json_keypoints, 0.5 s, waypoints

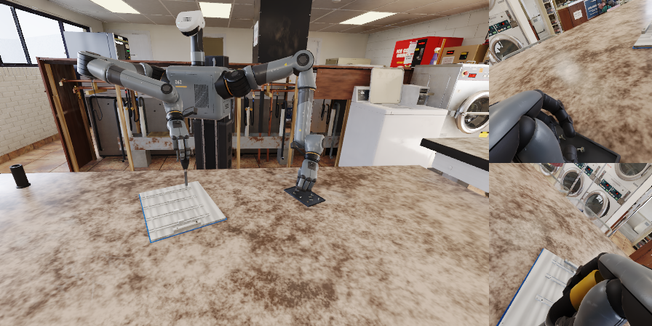R 388 83 926, 1 3 -100, 82 57 3, 27, tips 17 27 123, 26 70 125, 6 70 124, -14 42 56. L 288 538 782, 7 -28 -96, -98 -17 -2, 1, tips 17 -34 107, 25 -59 109, 6 -44 75, -13 -40 66. Base. Camera 1150 526 1245, -90 -23 -38, -26 97 2
{"right": {"points": [386.5, 78.8, 1046.0, 369.0, 69.4, 925.4, 407.2, 96.0, 926.8], "thumb": [17.1, 27.0, 123.1], "index": [25.6, 70.2, 124.6], "middle": [5.6, 70.0, 123.7], "ring": [-13.5, 42.4, 56.4]}, "left": {"points": [280.4, 571.9, 896.4, 278.0, 536.1, 781.4, 299.0, 539.8, 781.8], "thumb": [17.2, -33.7, 107.1], "index": [25.1, -59.4, 109.2], "middle": [5.6, -43.6, 74.9], "ring": [-13.1, -40.1, 66.3]}, "base": [0.0, 0.0, 0.000]}

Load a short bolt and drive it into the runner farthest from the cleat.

{"right": {"points": [386.2, 78.7, 1047.2, 375.0, 73.7, 926.8, 400.7, 91.6, 927.7], "thumb": [21.0, 60.3, 109.8], "index": [25.6, 54.2, 119.5], "middle": [4.6, 53.0, 116.7], "ring": [-13.4, 42.5, 56.3]}, "left": {"points": [280.1, 571.9, 896.5, 277.8, 536.0, 781.5, 298.8, 539.7, 781.9], "thumb": [17.3, -34.2, 107.1], "index": [25.2, -59.5, 108.4], "middle": [5.6, -43.7, 74.7], "ring": [-13.3, -40.2, 66.2]}}
